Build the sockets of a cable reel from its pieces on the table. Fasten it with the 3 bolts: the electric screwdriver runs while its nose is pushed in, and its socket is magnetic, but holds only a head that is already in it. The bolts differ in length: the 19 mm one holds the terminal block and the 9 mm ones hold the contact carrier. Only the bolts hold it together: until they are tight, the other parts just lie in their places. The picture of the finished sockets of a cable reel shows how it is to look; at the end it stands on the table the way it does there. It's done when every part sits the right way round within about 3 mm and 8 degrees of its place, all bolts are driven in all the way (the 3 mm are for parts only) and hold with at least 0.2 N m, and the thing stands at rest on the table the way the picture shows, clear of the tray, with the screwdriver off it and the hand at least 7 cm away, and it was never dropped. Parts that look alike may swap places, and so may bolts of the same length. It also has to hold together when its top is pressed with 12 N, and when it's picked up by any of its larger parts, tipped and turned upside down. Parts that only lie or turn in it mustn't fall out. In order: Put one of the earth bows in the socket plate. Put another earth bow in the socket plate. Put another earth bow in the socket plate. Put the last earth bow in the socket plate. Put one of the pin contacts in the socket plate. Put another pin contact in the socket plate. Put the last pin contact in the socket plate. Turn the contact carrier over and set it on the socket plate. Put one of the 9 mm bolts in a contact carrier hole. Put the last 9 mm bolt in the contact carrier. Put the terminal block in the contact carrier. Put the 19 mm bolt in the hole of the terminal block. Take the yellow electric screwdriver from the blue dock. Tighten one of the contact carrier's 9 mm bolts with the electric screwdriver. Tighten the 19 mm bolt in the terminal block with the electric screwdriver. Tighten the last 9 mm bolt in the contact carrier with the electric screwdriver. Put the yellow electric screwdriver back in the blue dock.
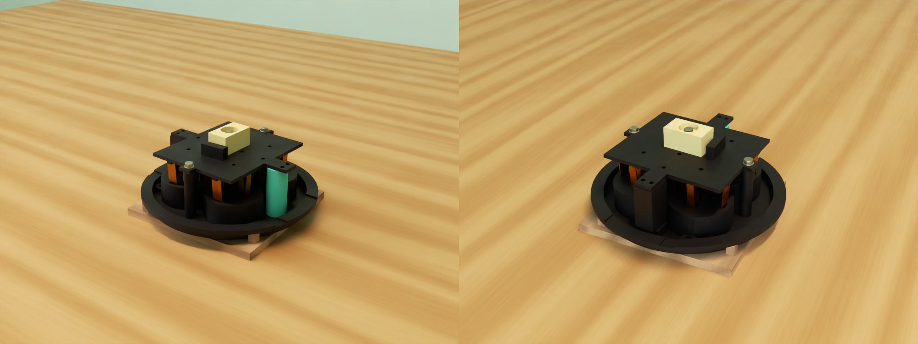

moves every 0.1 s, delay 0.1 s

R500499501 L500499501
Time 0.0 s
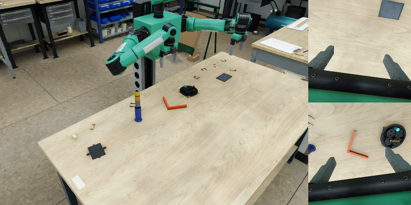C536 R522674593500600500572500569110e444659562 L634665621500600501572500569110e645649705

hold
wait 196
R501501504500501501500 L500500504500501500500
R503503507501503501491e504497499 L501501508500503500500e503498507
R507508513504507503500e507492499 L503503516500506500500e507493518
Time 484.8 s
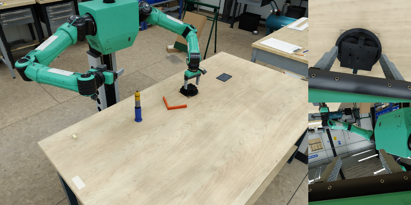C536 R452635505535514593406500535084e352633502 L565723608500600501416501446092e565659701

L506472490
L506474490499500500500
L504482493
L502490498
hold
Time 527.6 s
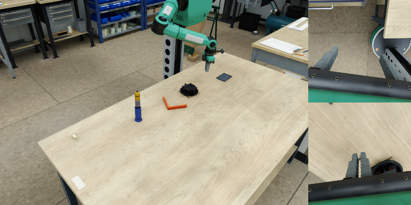C536 R594712641496600499520500402006e507627639 L712641811500600500416500446092e686603899

R461511484497506519500
R467510487498505516500
R473509490499504514500
R480506493499503510500
R487502496499502506500
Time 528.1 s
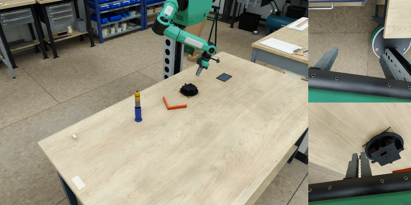C536 R577717634467594497510500401006e509627638 L712641811500600500416500446092e686602899

R492500499
R496500500500501501500
hold
hold
hold
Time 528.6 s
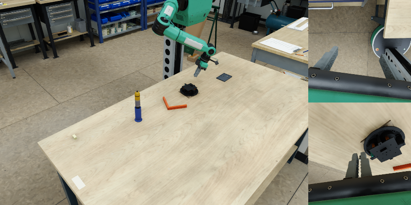C536 R574717633463593497508500400006e509627638 L712641811500600500416500446092e686602899

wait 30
R499500498
R499500494
R498501486
R497503478
R497505477
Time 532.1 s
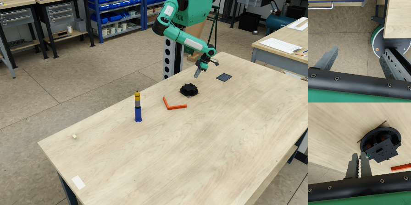C536 R574718629463593497508500400006e509627638 L712641811500600500416500446092e686602899

R498505480500501500500
R499505485
R499505490e506499498
R499506494
R499506496
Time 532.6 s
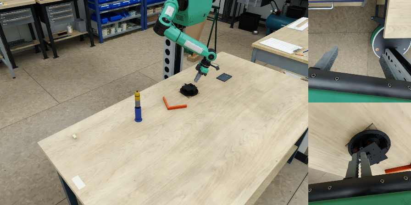C536 R573721620463593498507500400006e511628638 L712641811500600500416500446092e686603899

R499508498
R498508499
R498507500
R499504500
R500502501
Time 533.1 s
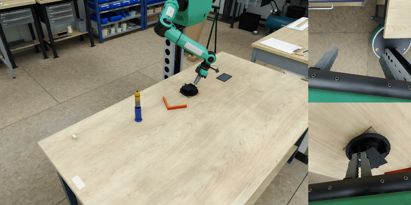C536 R573725619463593498507501400006e513629638 L712641811500600500416500446092e686603899

hold
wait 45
R500500500
R499501499
R499501500
R499501501
